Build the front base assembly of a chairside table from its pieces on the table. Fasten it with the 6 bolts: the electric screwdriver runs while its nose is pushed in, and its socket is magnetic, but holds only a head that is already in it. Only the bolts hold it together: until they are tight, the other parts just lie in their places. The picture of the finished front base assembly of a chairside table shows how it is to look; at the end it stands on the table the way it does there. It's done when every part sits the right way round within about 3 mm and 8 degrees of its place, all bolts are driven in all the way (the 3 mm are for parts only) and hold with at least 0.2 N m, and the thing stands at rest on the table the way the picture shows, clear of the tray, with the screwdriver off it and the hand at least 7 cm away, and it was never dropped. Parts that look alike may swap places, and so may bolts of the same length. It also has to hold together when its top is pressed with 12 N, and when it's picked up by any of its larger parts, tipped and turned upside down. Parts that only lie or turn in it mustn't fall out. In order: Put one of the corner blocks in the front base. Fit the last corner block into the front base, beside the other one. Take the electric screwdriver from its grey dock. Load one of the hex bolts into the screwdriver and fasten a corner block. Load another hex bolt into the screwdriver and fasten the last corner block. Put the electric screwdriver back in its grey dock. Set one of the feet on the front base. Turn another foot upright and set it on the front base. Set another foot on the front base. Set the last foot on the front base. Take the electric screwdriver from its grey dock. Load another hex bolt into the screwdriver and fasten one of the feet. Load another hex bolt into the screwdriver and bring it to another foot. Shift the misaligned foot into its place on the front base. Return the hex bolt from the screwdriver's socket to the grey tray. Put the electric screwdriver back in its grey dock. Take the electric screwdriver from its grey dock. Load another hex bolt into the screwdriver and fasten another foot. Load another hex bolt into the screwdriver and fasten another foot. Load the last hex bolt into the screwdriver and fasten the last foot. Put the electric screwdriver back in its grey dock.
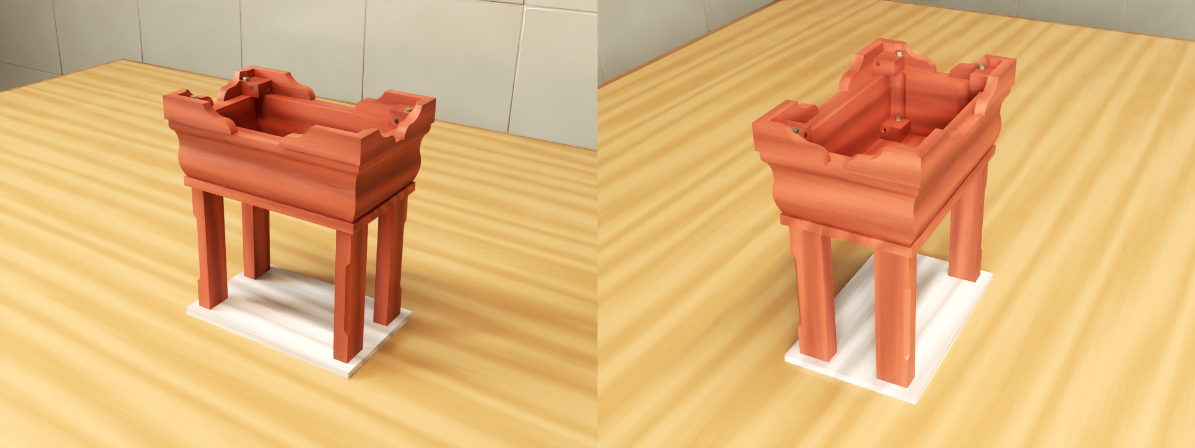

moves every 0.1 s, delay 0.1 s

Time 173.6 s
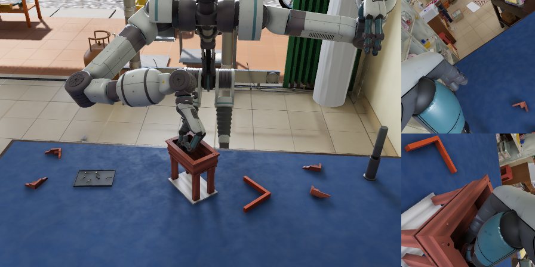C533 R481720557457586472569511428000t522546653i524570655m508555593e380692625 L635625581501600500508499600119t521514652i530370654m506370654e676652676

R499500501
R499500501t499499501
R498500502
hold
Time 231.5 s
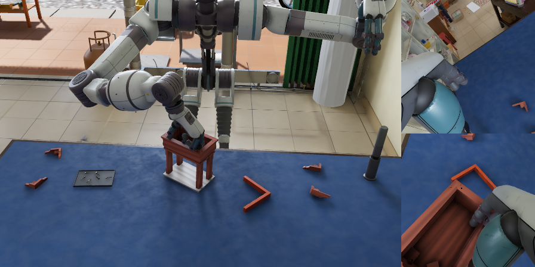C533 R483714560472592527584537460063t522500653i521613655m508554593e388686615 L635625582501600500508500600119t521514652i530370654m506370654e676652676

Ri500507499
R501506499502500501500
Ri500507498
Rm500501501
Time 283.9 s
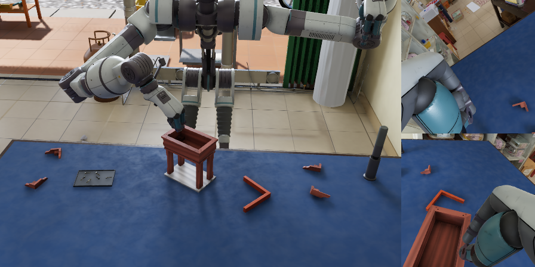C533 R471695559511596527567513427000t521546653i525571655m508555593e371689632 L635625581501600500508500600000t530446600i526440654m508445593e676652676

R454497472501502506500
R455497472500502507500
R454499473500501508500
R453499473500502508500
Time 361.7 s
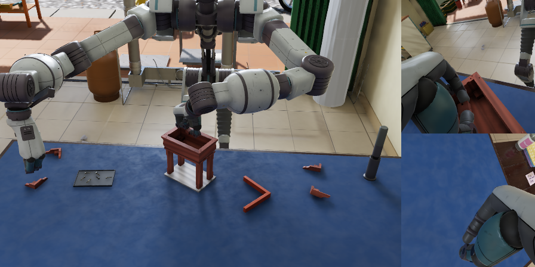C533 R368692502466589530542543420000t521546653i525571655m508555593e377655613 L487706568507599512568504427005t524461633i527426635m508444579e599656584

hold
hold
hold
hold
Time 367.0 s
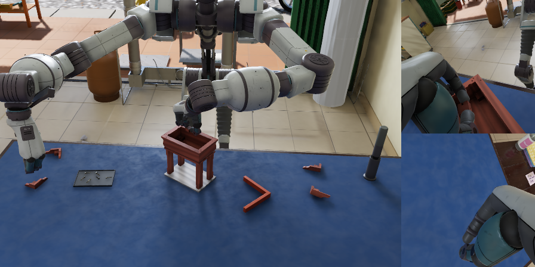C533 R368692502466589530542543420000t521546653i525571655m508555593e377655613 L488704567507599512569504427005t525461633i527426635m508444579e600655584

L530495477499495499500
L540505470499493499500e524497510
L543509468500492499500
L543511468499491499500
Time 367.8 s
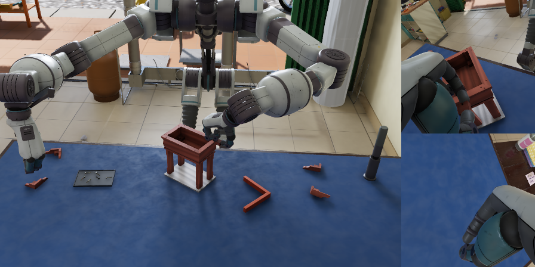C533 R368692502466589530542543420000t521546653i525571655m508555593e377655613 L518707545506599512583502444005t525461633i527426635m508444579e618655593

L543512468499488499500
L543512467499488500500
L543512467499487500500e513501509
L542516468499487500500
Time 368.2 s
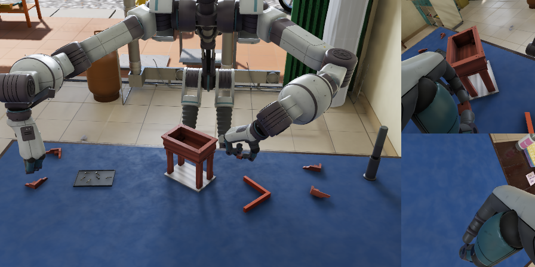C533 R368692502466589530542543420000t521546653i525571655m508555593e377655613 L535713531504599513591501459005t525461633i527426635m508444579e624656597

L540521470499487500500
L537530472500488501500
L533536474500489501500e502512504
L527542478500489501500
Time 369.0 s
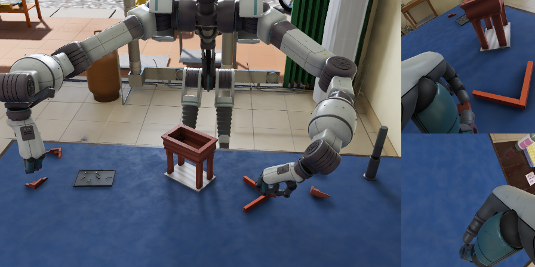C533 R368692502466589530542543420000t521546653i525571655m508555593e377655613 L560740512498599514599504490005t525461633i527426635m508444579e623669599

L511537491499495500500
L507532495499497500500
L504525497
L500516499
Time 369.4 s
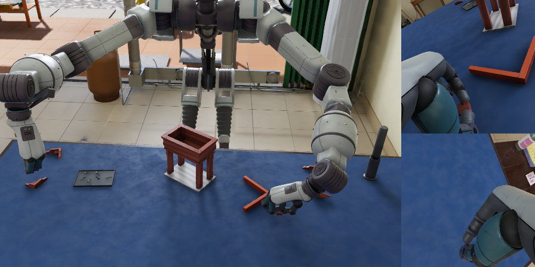C533 R368692502466589530542543420000t521546653i525571655m508555593e377655613 L565755509495599514600505496005t525461633i527426635m508444579e619675599

hold
L500501500
L500500500
hold
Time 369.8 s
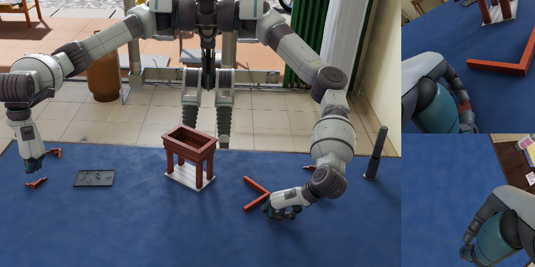C533 R368692502466589530542543420000t521546653i525571655m508555593e377655613 L565758508496599513600505496005t525461633i527426635m508444579e619676599

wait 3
L500501500
L500503500
L500504500
L500503500
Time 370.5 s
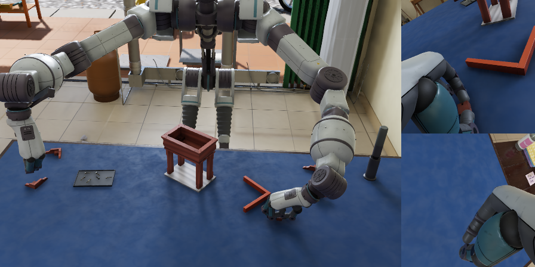C533 R368692502466589530542543420000t521546653i525571655m508555593e377655613 L565759508496599513600505496005t525461633i527426635m508444579e618677599

L500502500
L500502500t500495498
L499502500
L499502500
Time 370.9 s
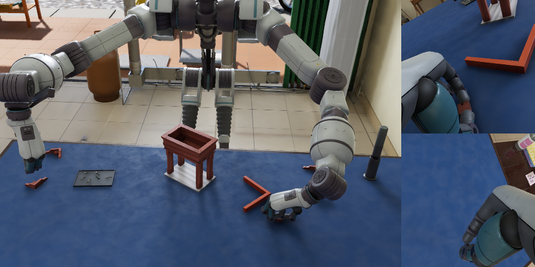C533 R368692502466589530542543420000t521546653i525571655m508555593e377655613 L565760508496599513600505496005t525461632i527426635m508444579e618677599

L499503500
L500503500
L500503500
L500500500
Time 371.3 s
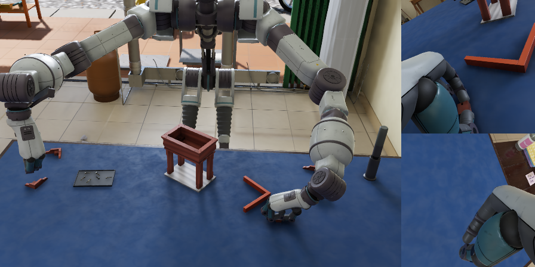C533 R368692503466589530542543420000t521546653i525571655m508555593e377655613 L564760508496599513600505496005t525460632i527426635m508444579e617677599

hold
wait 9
Lt501496499i501504499
Lt500499500i500502500
Lt500501500i500500499
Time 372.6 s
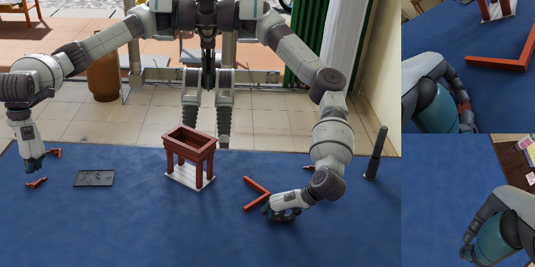C533 R368692502466589530542543420000t521546653i525571655m508555593e377655613 L564760508496599513600505496005t525461632i527426636m508444579e617677599

Li500499500
Lt500501500
Lt500501500i500499500
Lt500503500i499497499
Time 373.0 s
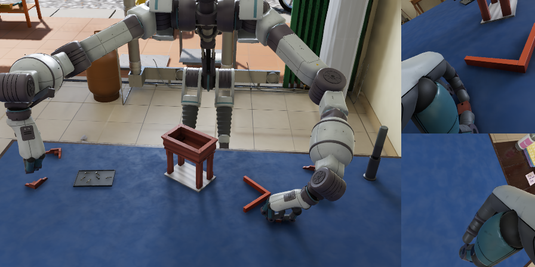C533 R368692502466589530542543420000t521546653i525571655m508555593e377655613 L564760508496599513600505496007t524462632i527425636m508444579e617677599

Lt500508501i499491499m500501503
Lt500509501i498490500m500502508
Lt500510501i499493500m500502509
Lt500507501m500501509
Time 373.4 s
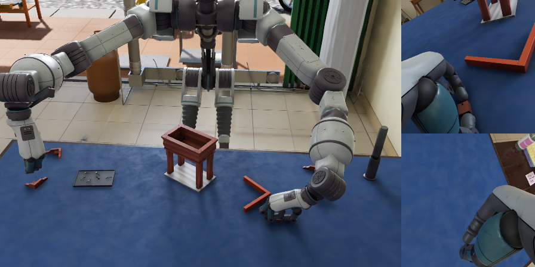C533 R368692503466589530542543420000t521546653i525571655m508555593e377655613 L564760508496599513600505496018t524469633i525415635m508446584e617677599

Lt500505501m500500506
hold
Lt500501500i500501500m500499502
L501501500
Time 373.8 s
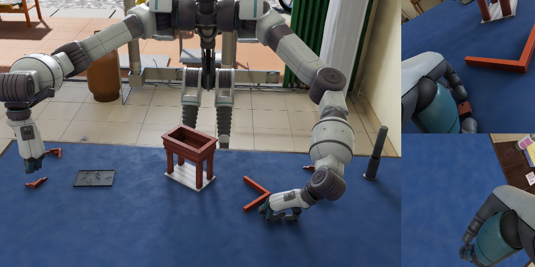C533 R368692503466589530542543420000t521546653i525571655m508555593e377655613 L564760508496599513600505496023t524474633i525414635m508446592e617677599

L501496499t499500500
L501489498t500499500
L502484495t500498501
L504482492t500496500
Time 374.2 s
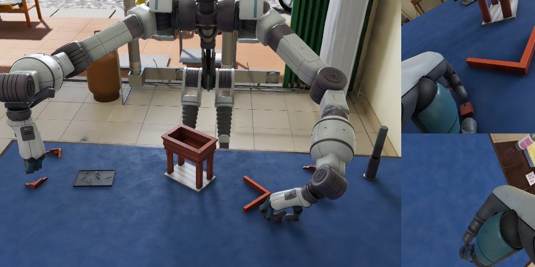C533 R368692502466589530542543420000t521546653i525571655m508555593e377655613 L565756507496599513600505496022t524472633i525415635m508445593e618676599

L505484491
L504487492
L502494496t500499500
hold
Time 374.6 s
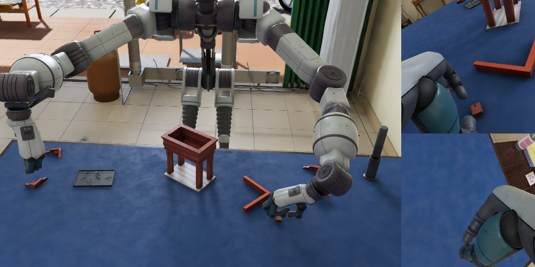C533 R368692502466589530542543420000t521546653i525571655m508555593e377655613 L566751504496599513600505496019t524469633i525415635m508445593e617674597

hold
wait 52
L500499500
L500495500499496496500
L499490501497490491500
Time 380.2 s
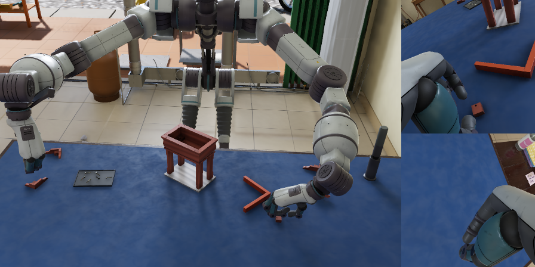C533 R368692502466589530542543420000t521546653i525571655m508555593e377655613 L567751504497599513600503498019t524469633i525415635m508445593e618673597

L498488502493484485500e534477515
L498491504491480481500
L497494504489477481500
L496497503487475481500
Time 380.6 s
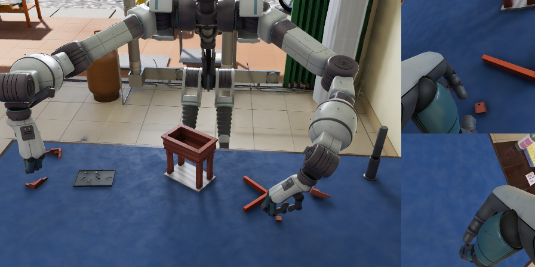C533 R368692503466589530542543420000t521546653i525571655m508555593e377655613 L567747505520598504595480525019t524469633i525415635m508445593e630663603

L496497503486475482500
L496497503485475483500
L497497503483476484500
L497497503482476485500
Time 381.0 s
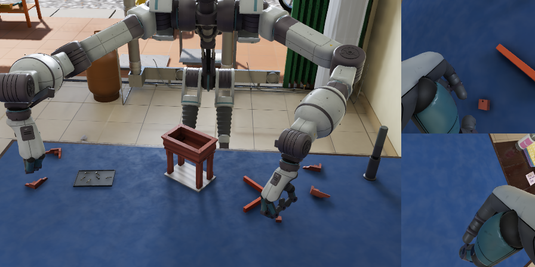C533 R368692502466589531542543420000t521546653i525571655m508555593e377655613 L567746506543590495573468561019t524469633i525415635m508445593e634656604

L497498503481476485500
L497498502479476485500e487504490
L498499502478477485500
L497498502477478486500
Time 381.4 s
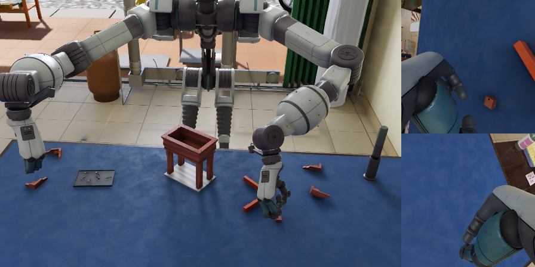C533 R368692502466589530542543420000t521546653i525571655m508555593e377655613 L567744506562578489542479588019t524469633i525415635m508445593e630657601

L498501503476479487500
L498503503475480487500
L498509503481485489500e472519486
L498515502489492493500
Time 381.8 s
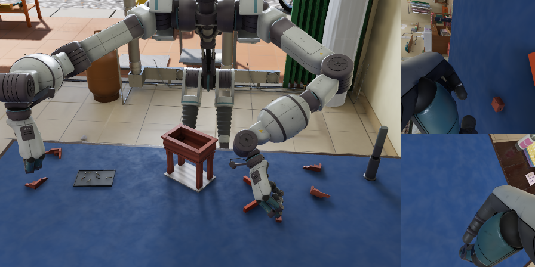C533 R368692502466589530542543420000t521546653i525571655m508555593e377655613 L566745507575564485516504599019t524469633i525415635m508445593e621665597

L500513501496497496500
L501508501499499498500
hold
hold
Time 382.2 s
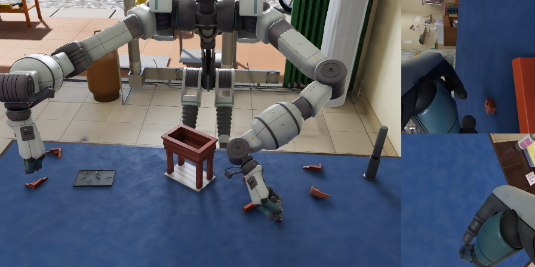C533 R368692502466589530542543420000t521546653i525571655m508555593e377655613 L566748508578561485513508599019t524469633i525415635m508445593e618668596

hold
hold
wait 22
L500504500
L500510500501499500500
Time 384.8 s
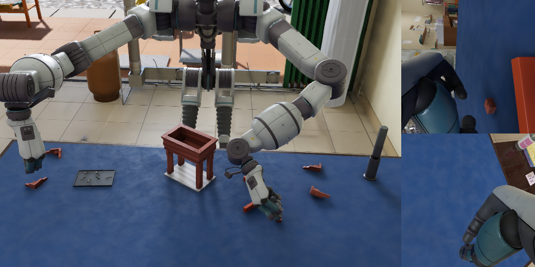C533 R368692502466589530542543420000t521546653i525571655m508555593e377655613 L566748508578561485513508599019t524469633i525415635m508445593e618668596

L501516500
L501517500501499500500
L501517500
L501513500e495504499
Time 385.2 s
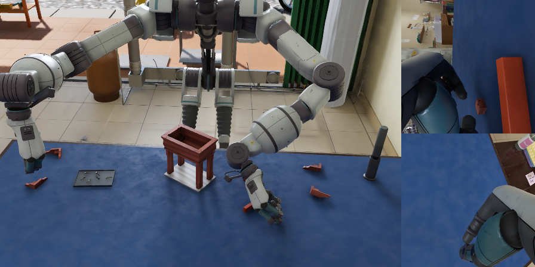C533 R368692502466589530542543420000t521546653i525571655m508555593e377655613 L567754508578561487512506599019t524469633i525415635m508445593e616672596

L501510500
L500506500
L500505501
hold
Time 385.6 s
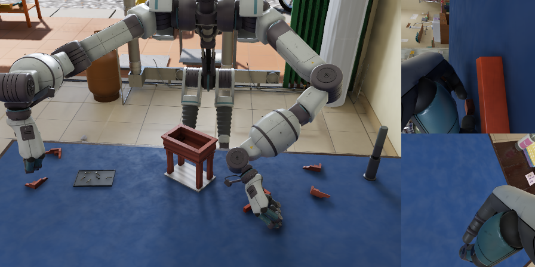C533 R368692503466589530542543420000t521546653i525571655m508555593e377655613 L567758508578561487512506599019t524469633i525415635m508445593e615672596

hold
Lt500499500i500502500
Lt501496500i501505500
hold
Lt501496500i501505500
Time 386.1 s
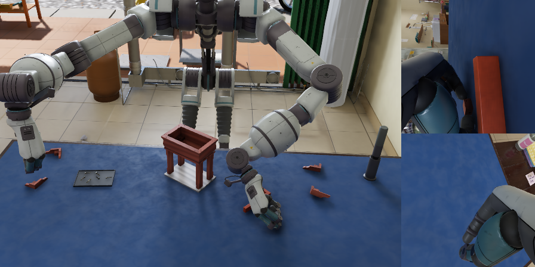C533 R368692502466589530542543420000t521546653i525571655m508555593e377655613 L567758508578561487512506599015t524467633i526418635m508445593e615672596

Li500505500
Lt500497500i500505500
Li500505500
Lt500497500i500505500
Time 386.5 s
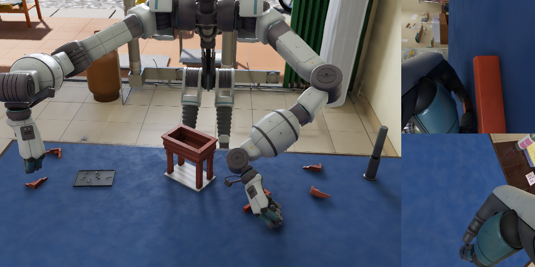C533 R368692503466589530542543420000t521546653i525571655m508555593e377655613 L567758508578561487512506599009t524464633i526424635m508445593e615672596

Lt501497500i501505500
Lt500501500i500501499
Lt501499499i501502498m500500498
Lt501496498i501504497m500501496
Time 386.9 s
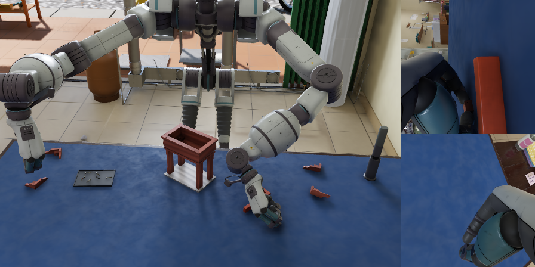C533 R368692502466589530542543420000t521546653i525571655m508555593e377655613 L567758508578561487512506599007t524463633i527426635m508445593e615672596

hold
Lt501494499i501505499m500500496
L500499500m500500496
L500493500i501506498m500500496
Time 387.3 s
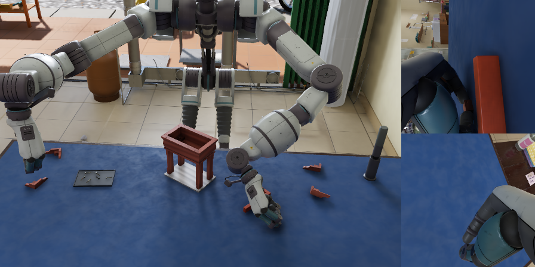C533 R368692502466589530542543420000t521546653i525571655m508555593e377655613 L567758508578561487512507599005t524462632i527427635m509446588e615672596

L500486499m500500496
L499482499m500500496
L499483500m500500496
L500490501m500500496
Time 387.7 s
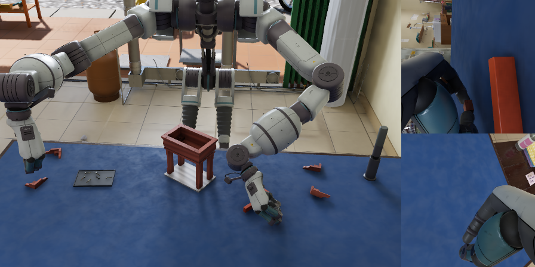C533 R368692502466589530542543420000t521546653i525571655m508555593e377655613 L567753508578561486512507599005t524462633i527427636m509446582e617670596

L500496500m500499497
L500500500
Lm500499499
hold
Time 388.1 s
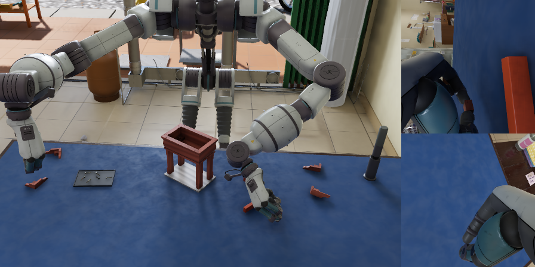C533 R368692502466589530542543420000t521546653i525571655m508555593e377655613 L567751508578561487512506599005t524462633i527427636m509445579e617669596

hold
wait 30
L500495500501501502500e505493500
L499486501501502506500
L499484501501505514500
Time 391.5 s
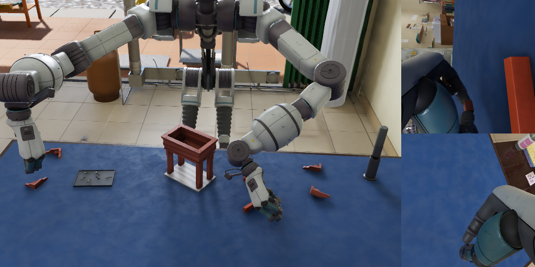C533 R368692502466589531542543420000t521546653i525571655m508555593e377655613 L566749508576564486513506599005t524462633i527427636m509445578e619667596

L499490502502508522500
L501498503504510528500e543491530
L502501502505511530500
L502501500506510531500
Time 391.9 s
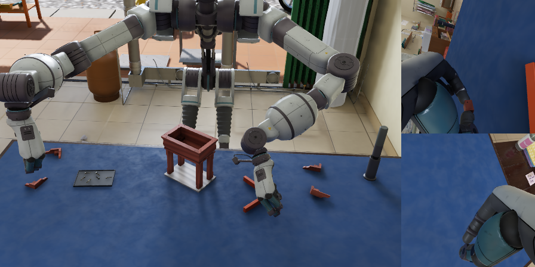C533 R368692503466589530542543420000t521546653i525571655m508555593e377655613 L565747508548586482523507597005t524462633i527427636m509445578e635664607

L502503500508510531500
L503503500509509531500e527492526
L504503500510509530500
L504503498510508528500
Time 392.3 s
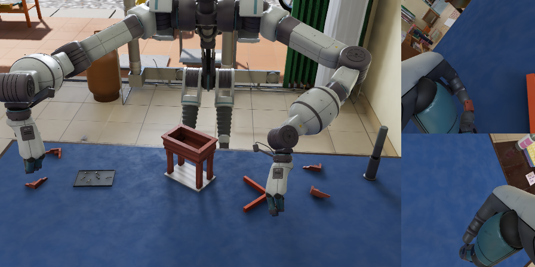C533 R368692502466589530542543420000t521546653i525571655m508555593e377655613 L564749509509599491533506594005t524462633i527427635m509445578e645661617

L504504498510507524500e508503509
L503504497510506522500e504514508
L502505498511505521500e500526507
L502505497511505520500e495534506
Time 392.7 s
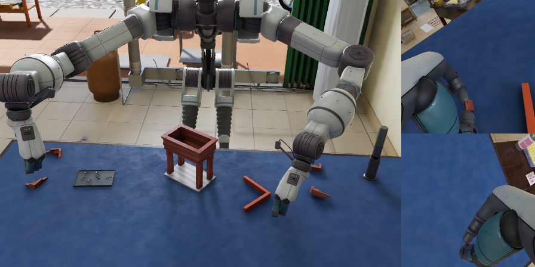C533 R368692502466589530542543420000t521546653i525571655m508555593e377655613 L563751509478597506540503592005t524462633i527427635m509445578e647665620

L502507498511506520500
L502509497514507521500
L501511496516508522500
L499514497512506517500
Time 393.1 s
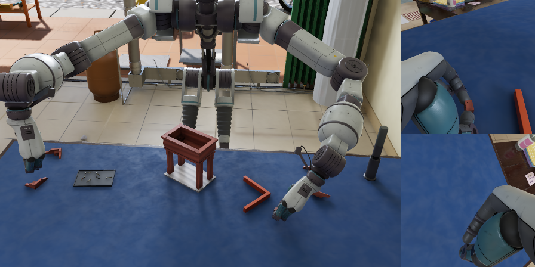C533 R368692503466589530542543420000t521546653i525571655m508555593e377655613 L563753509454584528549498587005t524462633i527427635m509445578e640679618

L499517499505503509500
L500512500
L500505501
hold
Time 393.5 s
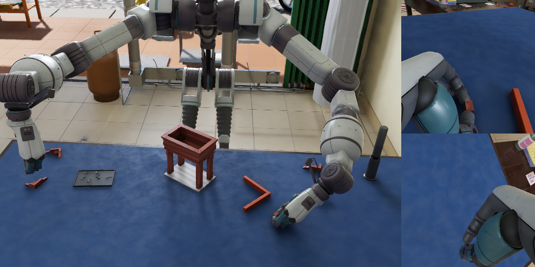C533 R368692502466589530542543420000t521546653i525571655m508555593e377655613 L562758509448579533551498586005t524462633i527427635m509445578e636685616

hold
hold
hold
hold
